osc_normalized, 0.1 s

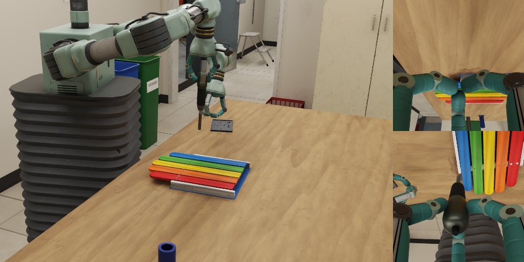R 472 -88 1069, -4 12 -99, -77 -64 -5, 28, tips 0 -25 144, 18 10 143, -19 11 143. L 484 103 875, -11 -40 -91, 95 22 -22, 5, tips 0 12 128, 8 -5 125, -9 -5 125. Base. Camera 621 -1565 1421, -10 94 -34, 99 12 2

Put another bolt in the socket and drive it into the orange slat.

[0.052, 0.128, 0.018, 0.023, 0.023, -0.115, 0.81, 0.000, 0.000, 0.000, 0.000, 0.000, 0.000, 0.000, 0.000, 0.000, 0.017, 0.138, -0.020, 0.069, 0.014, 0.152, 1.00, 0.000, 0.000, 0.000, 0.000, 0.000, 0.000, 0.000, 0.000, 0.000, 0.000, 0.000, 0.000]
